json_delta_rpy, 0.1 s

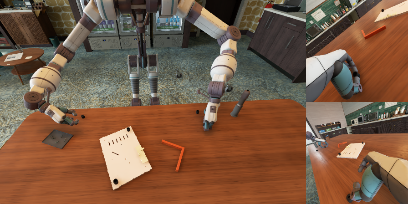R 515 -424 818, -33 59 -74, 87 49 0, 23, tips 24 28 133, 25 89 135, 9 54 93. L 588 392 762, 0 0 -100, -97 25 0, 5, tips 24 -38 133, 27 -74 135, 9 -54 85. Base. Camera 1112 38 1487, -73 3 -68, 5 100 -2

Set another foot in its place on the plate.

{"right": {"position": {"x": -11.6, "y": -8.9, "z": -5.7}, "rotation": {"roll": 1.2, "pitch": 0.4, "yaw": 0.4}}, "left": {"grip": 0.00, "middle": {"middle_x": 0.0, "middle_y": 0.0, "middle_z": -1.2}}}
